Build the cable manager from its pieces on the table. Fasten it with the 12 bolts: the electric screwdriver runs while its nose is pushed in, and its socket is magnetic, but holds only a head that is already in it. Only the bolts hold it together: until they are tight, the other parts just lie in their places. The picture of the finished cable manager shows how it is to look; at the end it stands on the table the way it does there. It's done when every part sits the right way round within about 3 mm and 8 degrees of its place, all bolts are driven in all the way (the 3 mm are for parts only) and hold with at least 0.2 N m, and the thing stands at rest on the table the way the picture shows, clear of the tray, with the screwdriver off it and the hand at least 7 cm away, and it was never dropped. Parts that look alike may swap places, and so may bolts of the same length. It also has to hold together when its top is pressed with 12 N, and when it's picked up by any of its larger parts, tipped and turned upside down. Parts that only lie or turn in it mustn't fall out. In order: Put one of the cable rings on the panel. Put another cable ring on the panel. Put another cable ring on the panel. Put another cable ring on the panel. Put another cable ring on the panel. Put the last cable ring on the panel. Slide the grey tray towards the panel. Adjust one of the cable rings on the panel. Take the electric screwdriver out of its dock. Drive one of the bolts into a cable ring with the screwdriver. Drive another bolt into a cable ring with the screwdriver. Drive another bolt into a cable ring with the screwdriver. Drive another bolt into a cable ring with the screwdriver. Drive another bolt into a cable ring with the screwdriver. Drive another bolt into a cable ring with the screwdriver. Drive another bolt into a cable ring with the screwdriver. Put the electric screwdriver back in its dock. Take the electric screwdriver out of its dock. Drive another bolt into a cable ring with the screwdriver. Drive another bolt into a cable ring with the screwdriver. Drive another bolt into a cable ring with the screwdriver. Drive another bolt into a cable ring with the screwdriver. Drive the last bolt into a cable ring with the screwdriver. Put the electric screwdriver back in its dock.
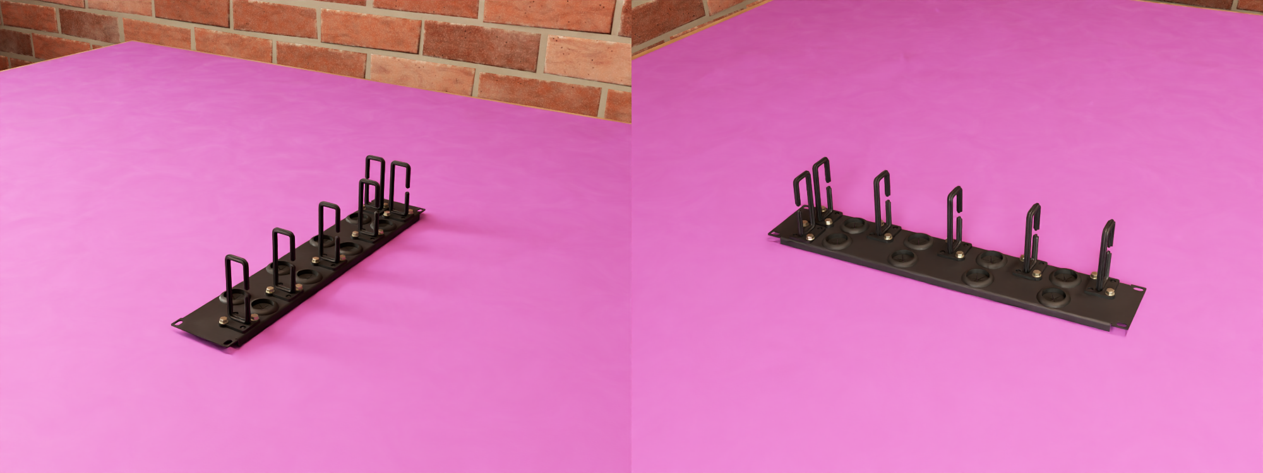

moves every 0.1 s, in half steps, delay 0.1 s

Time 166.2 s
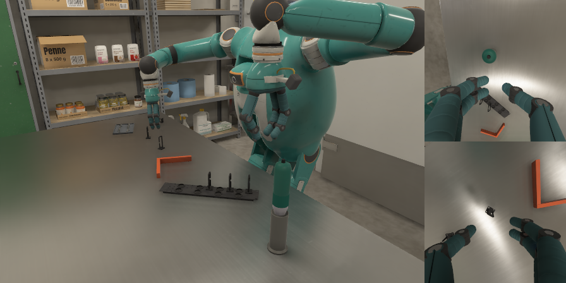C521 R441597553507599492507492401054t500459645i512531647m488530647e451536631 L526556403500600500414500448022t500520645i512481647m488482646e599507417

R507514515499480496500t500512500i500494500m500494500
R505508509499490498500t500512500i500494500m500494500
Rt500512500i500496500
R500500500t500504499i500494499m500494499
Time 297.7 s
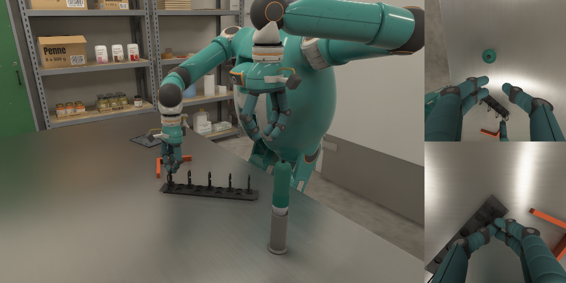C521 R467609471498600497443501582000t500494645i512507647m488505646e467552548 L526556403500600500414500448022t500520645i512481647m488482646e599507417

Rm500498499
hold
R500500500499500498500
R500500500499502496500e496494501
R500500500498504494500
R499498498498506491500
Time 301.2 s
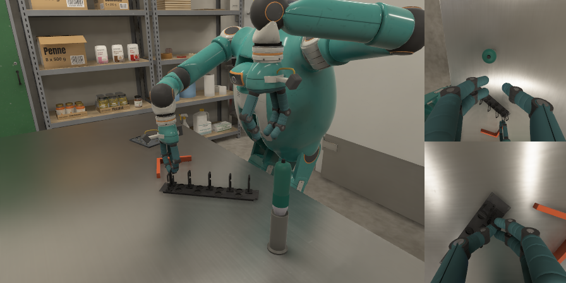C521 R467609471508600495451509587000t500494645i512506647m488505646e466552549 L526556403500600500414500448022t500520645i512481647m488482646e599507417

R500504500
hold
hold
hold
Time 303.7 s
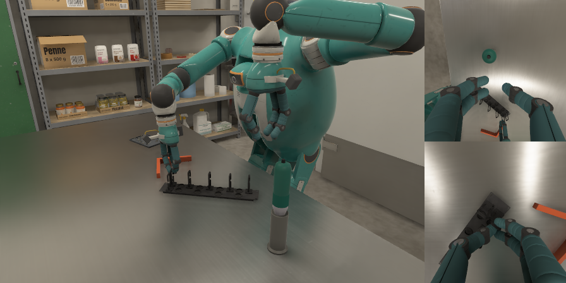C521 R467609471508600495451508587000t500494645i512506647m488505646e466552549 L526556403500600500414500448022t500520645i512481647m488482646e599507417

R499498498
hold
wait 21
R500502500
R500504500
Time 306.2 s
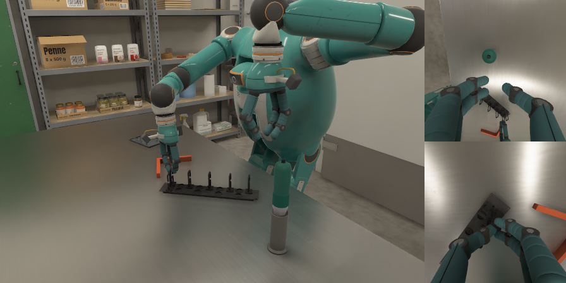C521 R467609471508600495451508587000t500494645i512506647m488505646e466552548 L526556403500600500414500448022t500520645i512481647m488482646e599507417

hold
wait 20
R501502502
hold
R500502500
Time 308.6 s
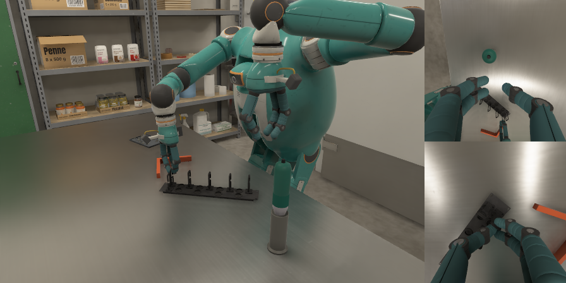C521 R467609471508600495451508587000t500494645i512506647m488505646e467552549 L526556403500600500414500448022t500520645i512481647m488482646e599507417

Rt500501499i500498499
R500502500t500499500i500501500m500501500
Rt500498500i500502500m500502500
R500502500t500497500i500503500m500503500
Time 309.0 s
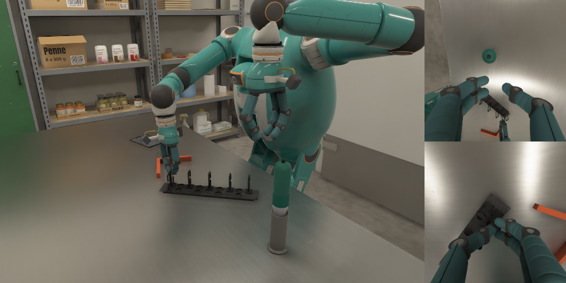C521 R467610471508600495451508587000t500494645i512507647m488505646e467552549 L526556403500600500414500448022t500520645i512481647m488482646e599507417

hold
Rt500499500i500501500m500501500
Rt500495500i500504500m500505500
Rt500495501m500505501
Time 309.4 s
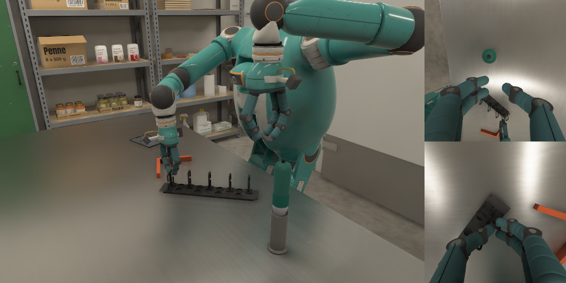C521 R467610471508600495451508587000t500491645i512509647m488508646e467553549 L526556403500600500414500448022t500520645i512481647m488482646e599507417

hold
hold
Rt500496500i500504500m500505500
hold
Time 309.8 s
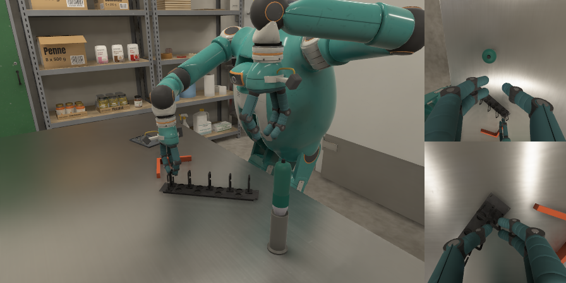C521 R467610471508600495451508587010t500486646i512513647m488513646e467553549 L526556403500600500414500448022t500520645i512481647m488482646e599507417

hold
Ri500501500m500501500
R500496500t500497500i500503500m500503500
R500490500t500499500i500501500m500501500
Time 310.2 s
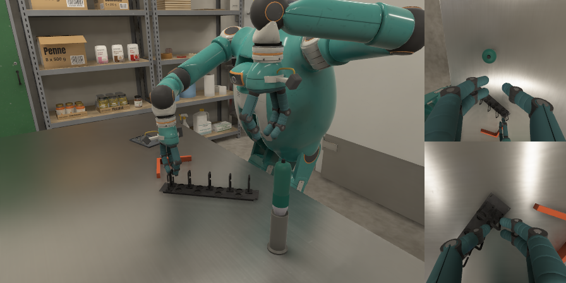C521 R467610471508600495451508587016t500483645i512516647m488516646e467552549 L526556403500600500414500448022t500520645i512481647m488482646e599507417

R500478500t500497500i500503500m500503500
R501466502
R498458501
R499456498
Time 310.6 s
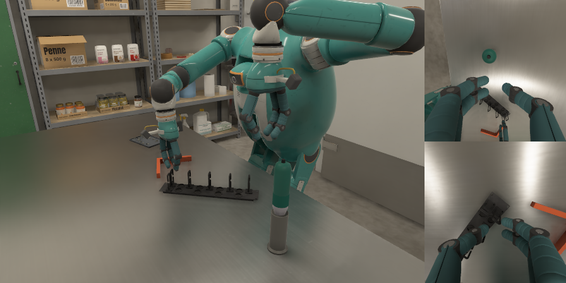C521 R467604471508600495451509587021t500480645i512519647m488519646e466551549 L526556403500600500414500448022t500520645i512481647m488482646e599507417

R499462498
R500474500
R498486501
R500494500
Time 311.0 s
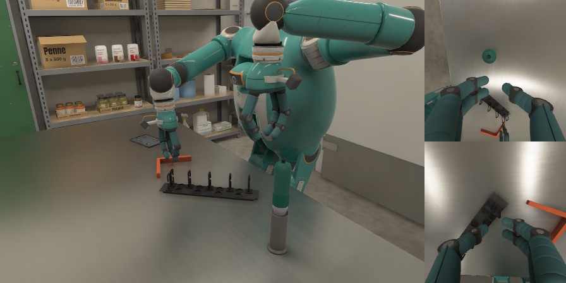C521 R467597471508600495451508587022t500480645i512519647m488519646e464548548 L527556403500600500414500448022t500520645i512481647m488482646e599507417

hold
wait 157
B500501500
B500504500
B500508500
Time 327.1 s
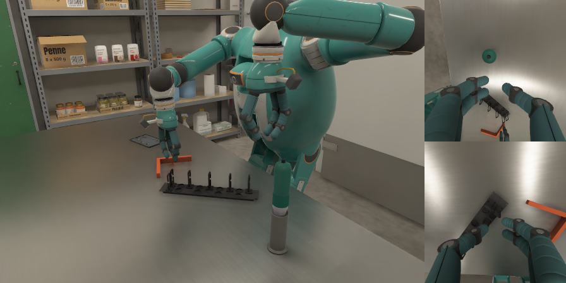C521 R467597471508600495451508587022t500480645i512519647m488519646e465547548 L527556403500600500414500448022t500520645i512481647m488482646e600507416

B500513500
B500518500
B500522500
B500525501
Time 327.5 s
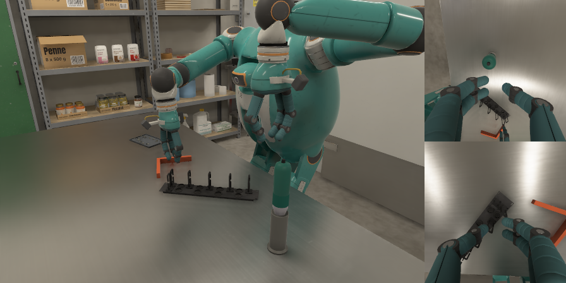C521 R470597466508600495451509587022t500480645i512519647m488519646e467547544 L529556399500600500414500448022t500520645i512481647m488482646e602507412

B500528501
B500531500
B500534500
B500536500
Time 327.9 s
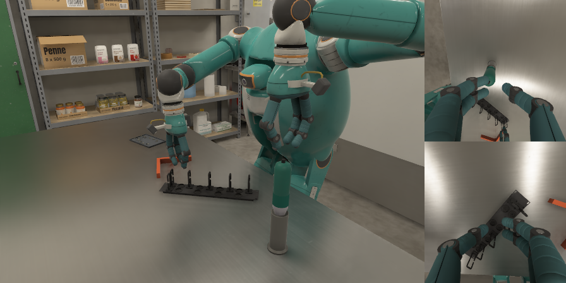C521 R476597456508600495451508587022t500480645i512519647m488519646e473547533 L535556389500600500415500448022t500520645i512481647m488482646e608507402

B500537500
B500538500
B500538501
B500538501
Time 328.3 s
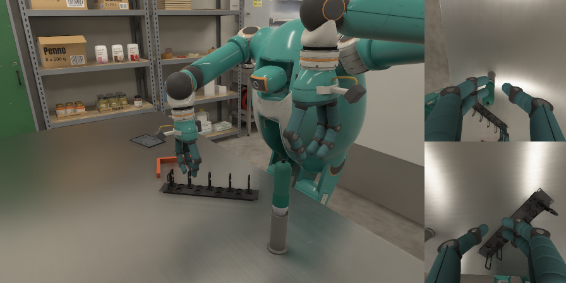C521 R484597442508600495451508587022t500480645i512519647m488519646e481547520 L544556375500600500415500448022t500520645i512481647m488482646e617507389

B501537501
B501536500
B500534500
B500532500
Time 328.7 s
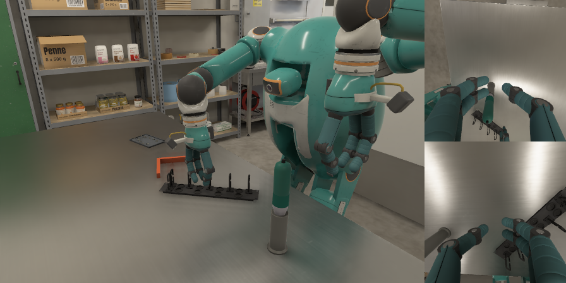C521 R493597427508600495450508586022t500480645i512519647m488519646e491547503 L553556359500600500415500448022t500520645i512481647m488482646e627507372

B500529500
B500525500
B500522501
B500518501
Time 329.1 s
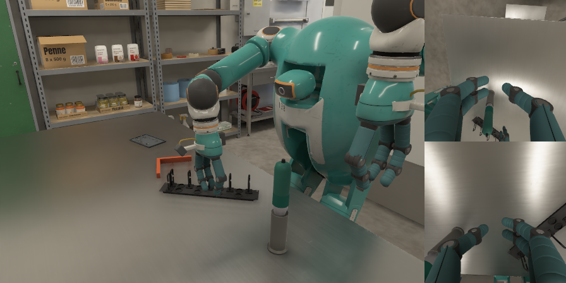C521 R499597417508600495450508586022t500480645i512519647m488519646e496547495 L559556350500600500415500448022t500520645i512481647m488482646e632507364

B500514500
B500510500
hold
hold
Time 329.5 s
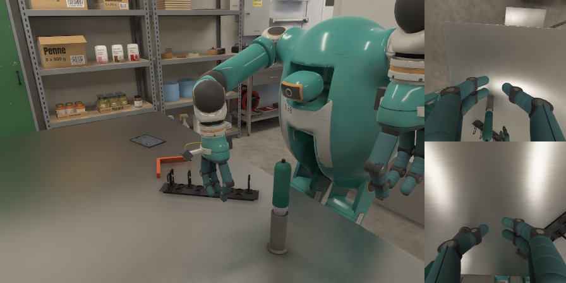C521 R503597411508600495450508586022t500480645i512519647m488519646e500547489 L563556344500600500415500448022t500520645i512481647m488482646e636507358

hold
hold
hold
hold
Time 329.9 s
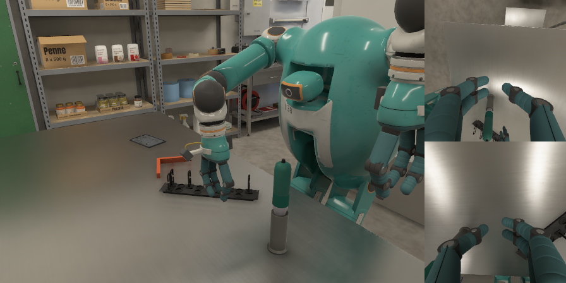C521 R503597412508600495450508586022t500480645i512519647m488519646e500547489 L562556345500600500415500448022t500520645i512481647m488482646e635507359

hold
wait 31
Rt500499500i500501500m500501500
R497496497500496500500t500492500i500508500m500508500
R494490492498490501500t500495500i500504500m500504500
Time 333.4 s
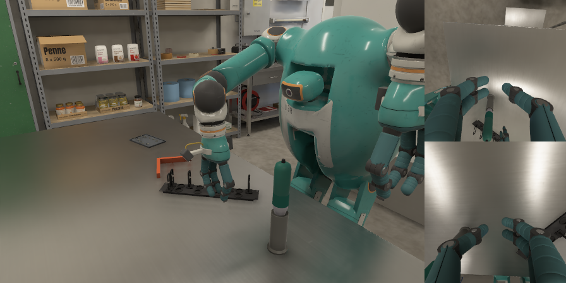C521 R503597412508600495450508586023t500479645i512519647m488519646e500547489 L563556345500600500415500448022t500520645i512481647m488482646e635507359

R491478486498478501500t500492500i500508500m500508500
R490466485500464503500t500491500i500509500m500509500
R497448487498452504500i500509500m500509500
R508436494497444505500t500489500i500512500m500512500
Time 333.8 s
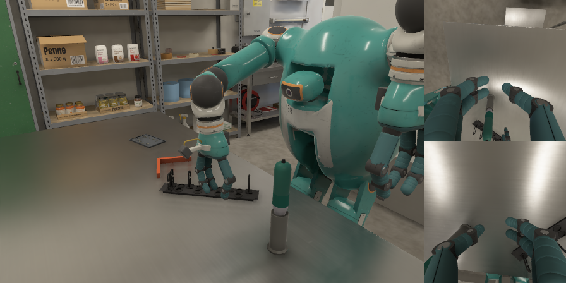C521 R501591409508600496433508574043t500469646i512529647m488529647e500541485 L563556345500600500415500448022t500520645i512481647m488482646e635507359

R517430502497440505500
R529428510499438506500i500506500m500506500
R542430510499438506500
R553436505499440506500e496452493
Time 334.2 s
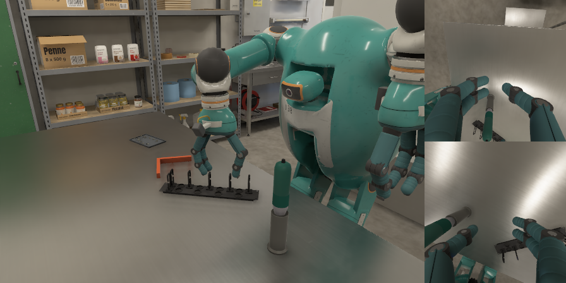C521 R506576410505600497407506537061t500460646i512539647m488539647e499533484 L563556345500600500415500448022t500520645i512481647m488482646e635507359

R563446498501440504500e503440485
R566452489501438504500e514434476
R571462476503438503500
R570474466503440503500
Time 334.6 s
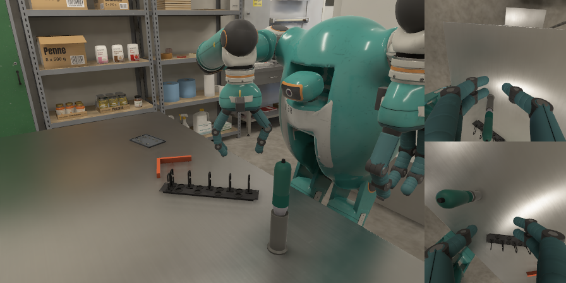C521 R519564409502600498400502492062t500460646i512539647m488539646e502521479 L563556345500600500415500448022t500520645i512481647m488482646e635507359

R568488457501444502500
R561494452500452503500
R547498456500464503500
R533502468501476502500
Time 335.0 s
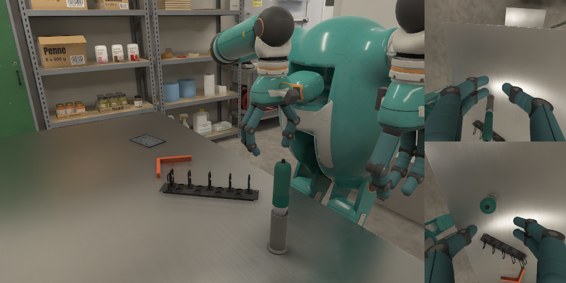C521 R531562401501600500409501458062t500460646i512539647m488539646e511518471 L563556344500600500415500448022t500520645i512481647m488482646e635507359

R516502482500488500500
hold
hold
R500500500
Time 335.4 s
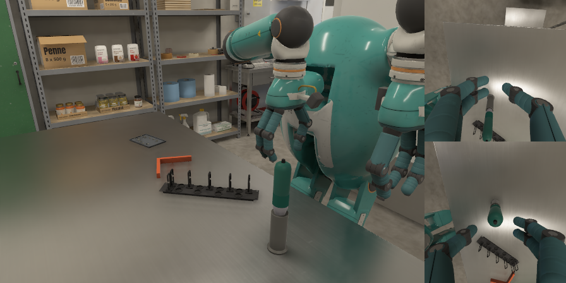C521 R536562396500600501415500448062t500460646i512539647m488539646e518517467 L563556345500600500415500448022t500520645i512481647m488482646e635507359

hold
hold
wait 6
R500506500
R500514497
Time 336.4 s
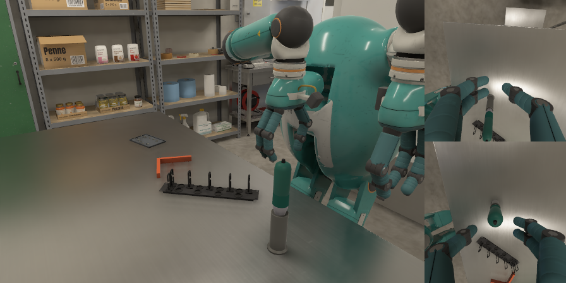C521 R536562396500600500414500448062t500460646i512539647m488539646e518517467 L563556345500600500415500448022t500520645i512481647m488482646e635507359

R500528497
R500544497
R502554499e497524503
R502560499
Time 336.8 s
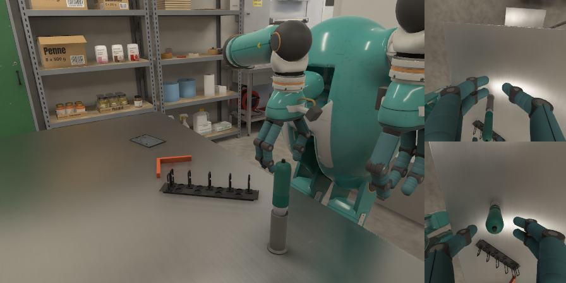C521 R536570396500600500414500448062t500460646i512539647m488539646e518520467 L563556345500600500415500448022t500520645i512481647m488482646e635507359

R502560499
R500560500t500501500i500499500m500499500
R500554500t500503500i500498500m500498500
R502546499t500508499i500494499m500494499
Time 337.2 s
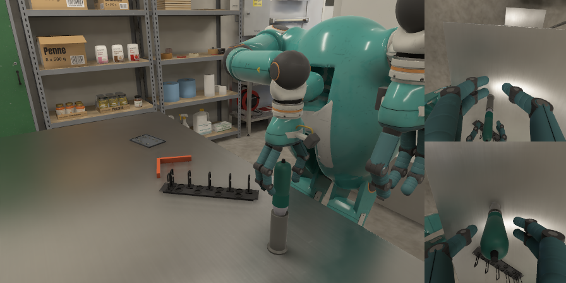C521 R536582395500600501414500448061t500460646i512539647m488539646e518527468 L563556345500600500415500448022t500520645i512481647m488482646e635507359

R500534497t500514498i500489499m500489499
R500520500t500519496i500485498m500485498
R500508500t500497501i500501501m500501501
R500504500i500506501
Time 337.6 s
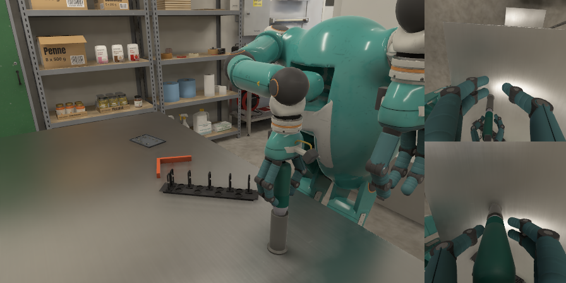C521 R536589395500600500414500448035t500475643i512527646m488527645e519531468 L563556345500600500415500448022t500520645i512481647m488482646e636507359

Rt500487502
Rt500495500
hold
hold
hold
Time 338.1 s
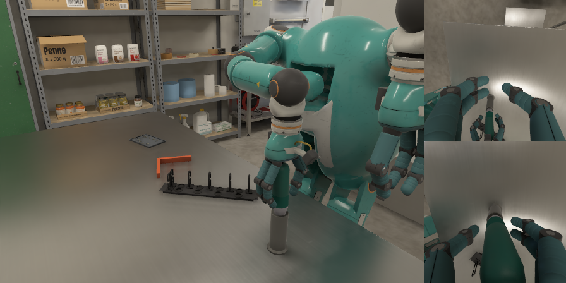C521 R536589395500600500414500448054t500464645i512535647m488534647e519531468 L563556345500600500415500448022t500520645i512481647m488482646e635507359

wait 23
Rt500501500i500499500m500499500
R498502501503500497500t500505499i500496499m500496499
R497504500505500493500t500511498i500491498m500491498
R497506500506500492500t500518496i500486497m500486497
Rt500517496i500486497m500486497
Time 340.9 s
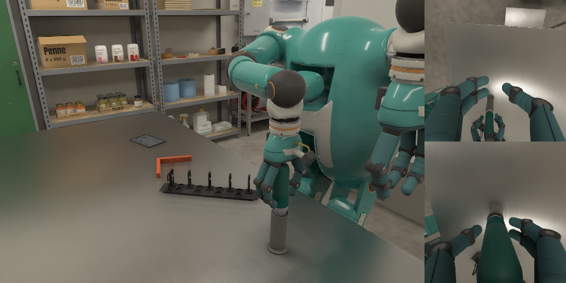C521 R536589395503600503415504448041t500471644i512529645m488529646e520531467 L563556345500600500415500448022t500520645i512481647m488482646e635507359

R500504500503500500500t500494502i500504501m500504501
Rt500496503i500503502m500503502
Rt500508499i500495500m500494500
R500502500t500523493i500483496m500483496
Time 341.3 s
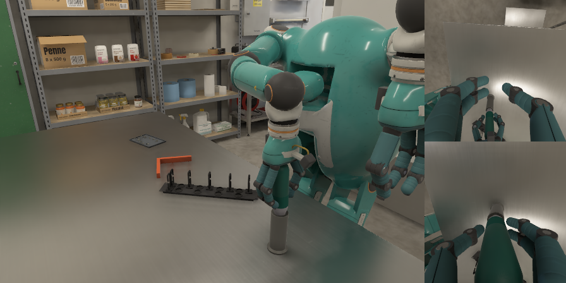C521 R536590395504600505415506448034t500474645i512526646m488525646e522531466 L563556345500600500415500448022t500520645i512481647m488482646e635507359

Rt500528488i500478493m500478493
R500498500
Rt500526489i500480494m500479493
hold
hold
Ri500480493
hold
Rt500526488
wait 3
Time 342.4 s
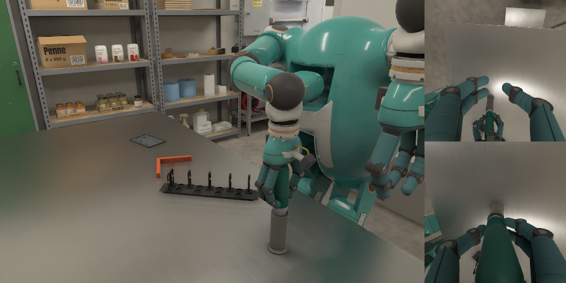C521 R536590395504600505415506448027t500478644i512522646m488522646e522531466 L563556345500600500415500448022t500520645i512481647m488482646e635507359

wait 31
Ri500480492
R500496500
R497494500
R497488500
R497480500
R499468498t500525489
R500460497m500479492
